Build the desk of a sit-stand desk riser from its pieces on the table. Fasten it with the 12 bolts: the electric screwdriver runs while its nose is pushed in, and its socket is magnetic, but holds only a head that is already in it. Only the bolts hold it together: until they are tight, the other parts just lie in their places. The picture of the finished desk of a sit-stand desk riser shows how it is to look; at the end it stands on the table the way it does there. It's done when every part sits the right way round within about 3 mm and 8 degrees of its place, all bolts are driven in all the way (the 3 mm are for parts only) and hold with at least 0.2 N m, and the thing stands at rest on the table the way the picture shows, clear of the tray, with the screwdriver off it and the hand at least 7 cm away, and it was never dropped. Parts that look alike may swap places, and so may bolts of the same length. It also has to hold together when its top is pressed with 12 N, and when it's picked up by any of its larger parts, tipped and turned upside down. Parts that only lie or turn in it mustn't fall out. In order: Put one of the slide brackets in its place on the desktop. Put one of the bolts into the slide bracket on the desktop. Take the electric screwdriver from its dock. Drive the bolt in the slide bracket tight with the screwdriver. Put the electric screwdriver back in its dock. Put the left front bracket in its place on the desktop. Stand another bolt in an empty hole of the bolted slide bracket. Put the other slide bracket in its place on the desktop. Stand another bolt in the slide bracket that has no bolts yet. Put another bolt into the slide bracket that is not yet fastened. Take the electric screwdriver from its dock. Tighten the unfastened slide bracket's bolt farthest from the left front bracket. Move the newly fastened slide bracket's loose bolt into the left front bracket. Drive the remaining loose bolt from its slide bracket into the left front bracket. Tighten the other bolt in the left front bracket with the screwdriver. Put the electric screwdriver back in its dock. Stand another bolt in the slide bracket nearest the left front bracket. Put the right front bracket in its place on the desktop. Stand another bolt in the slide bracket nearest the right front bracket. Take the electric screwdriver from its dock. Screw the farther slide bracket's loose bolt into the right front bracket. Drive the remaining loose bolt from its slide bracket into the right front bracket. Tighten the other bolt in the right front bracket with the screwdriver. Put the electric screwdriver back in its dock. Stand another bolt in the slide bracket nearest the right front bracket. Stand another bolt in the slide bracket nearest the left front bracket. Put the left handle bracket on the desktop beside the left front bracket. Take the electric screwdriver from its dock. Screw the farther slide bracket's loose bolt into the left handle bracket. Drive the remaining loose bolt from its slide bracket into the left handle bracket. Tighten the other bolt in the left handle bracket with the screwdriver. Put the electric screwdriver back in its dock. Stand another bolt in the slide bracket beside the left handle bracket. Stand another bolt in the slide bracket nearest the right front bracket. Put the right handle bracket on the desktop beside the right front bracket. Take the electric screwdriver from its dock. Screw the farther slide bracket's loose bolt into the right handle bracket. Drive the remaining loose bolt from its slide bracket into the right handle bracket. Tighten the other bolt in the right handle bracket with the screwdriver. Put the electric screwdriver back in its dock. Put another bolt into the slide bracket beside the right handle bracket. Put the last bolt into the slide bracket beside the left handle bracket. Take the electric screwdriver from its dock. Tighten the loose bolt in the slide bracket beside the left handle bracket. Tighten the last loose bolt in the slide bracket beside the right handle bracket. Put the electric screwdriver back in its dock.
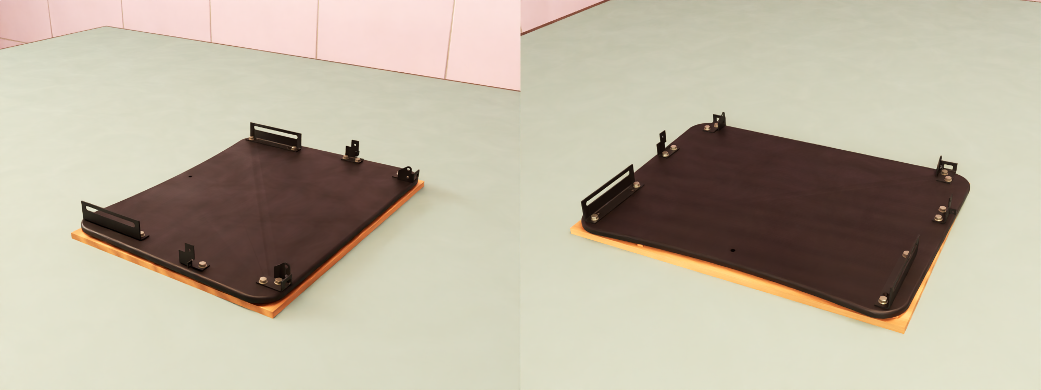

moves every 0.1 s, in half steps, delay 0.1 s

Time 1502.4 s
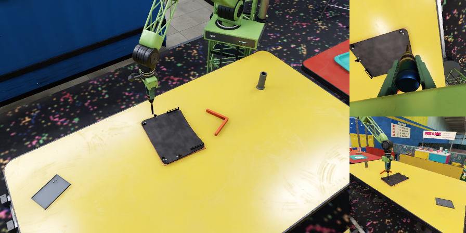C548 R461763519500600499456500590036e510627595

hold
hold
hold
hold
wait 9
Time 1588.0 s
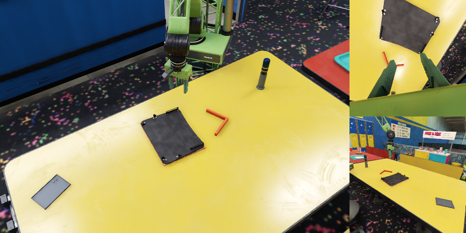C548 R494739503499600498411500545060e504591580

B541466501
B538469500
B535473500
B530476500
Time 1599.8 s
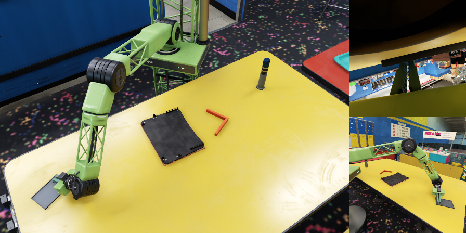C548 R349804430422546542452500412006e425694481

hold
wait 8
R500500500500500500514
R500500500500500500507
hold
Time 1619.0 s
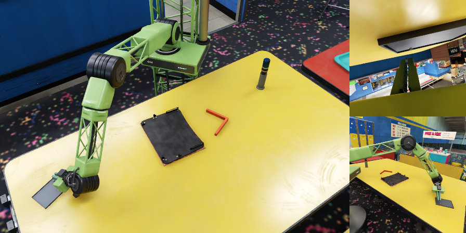C548 R350797431422546542453500412005e426688482

R500454500
R500466500
R500482500
hold
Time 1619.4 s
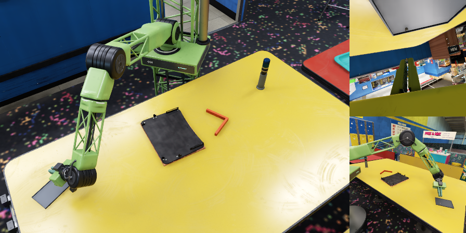C548 R350787431422546542453500412005e427681485

R500498500
hold
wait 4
B499501500
B494505500
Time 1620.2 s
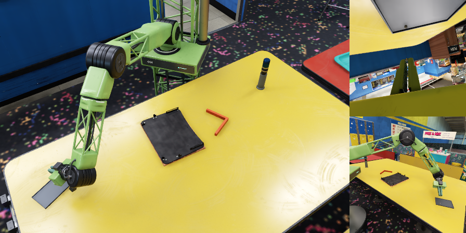C548 R350786431422546542453500412005e427680485

B485512500
B475520500
B467527500
B461532500
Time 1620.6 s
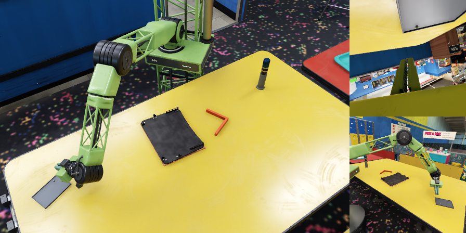C548 R358786436422546542452500412005e433680489

B455536500
B451539500
B449541500
B449541500
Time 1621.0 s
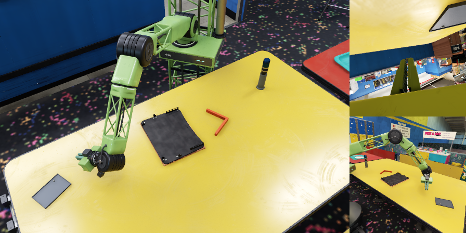C548 R380786449422546542453500412005e454680502

B450541500
B452539500
B456535500
B462530500
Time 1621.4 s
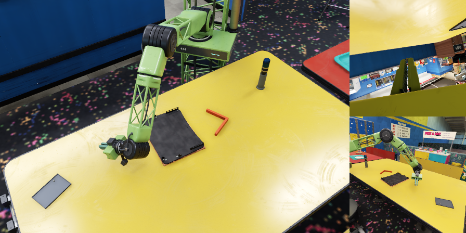C548 R403786464422546542453500412005e478680517

B469525500
B477519500
B486512500
B494505500
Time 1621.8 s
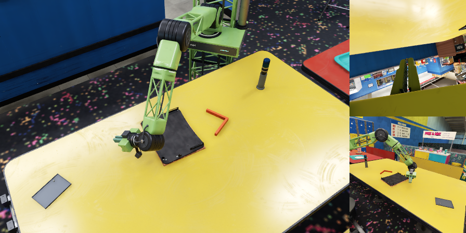C548 R417786473422546542453500412005e493680527

hold
hold
hold
hold
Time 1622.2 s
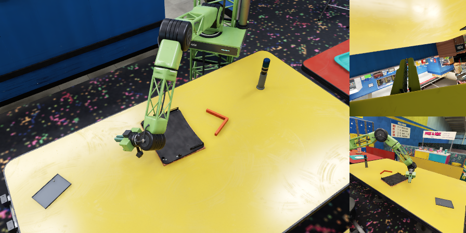C548 R417786473422546542453500412005e495680528

hold
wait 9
R501498502498502501500
R504496505494504501500
R511494508485508501500
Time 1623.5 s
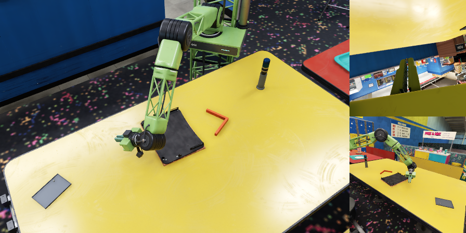C548 R418786473422546543452500412005e495680528

R518492514477512502500
R519492517472516502500
R522494518470518501500
R523494520470520501500
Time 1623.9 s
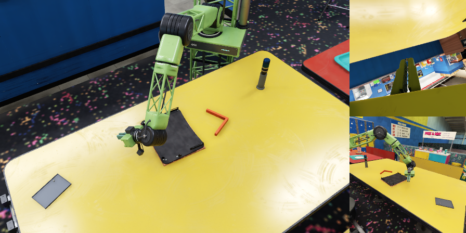C548 R421784476424551541445486418005e496674530

R524494517470520501500
R522494518470522503500
R523496520470524503500
R523496520470524503500
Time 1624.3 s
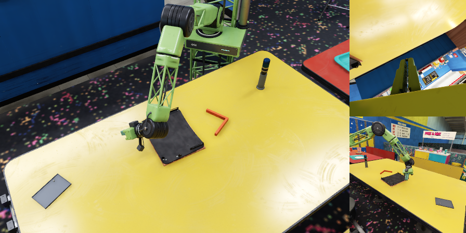C548 R426783480429559540434467432005e497666533

R523494520470524501500
R522496518471524500500
R522498518472524502500
R522498518472524502500
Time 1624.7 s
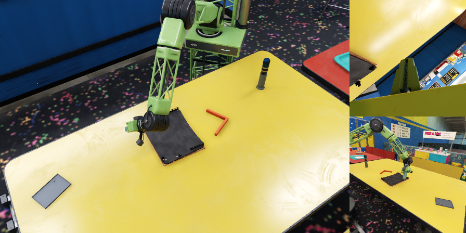C548 R431782484435566538425452454005e498659537

R523500520472526502500
R522498518474526501500
R522498518474528501500
R521498516474528501500
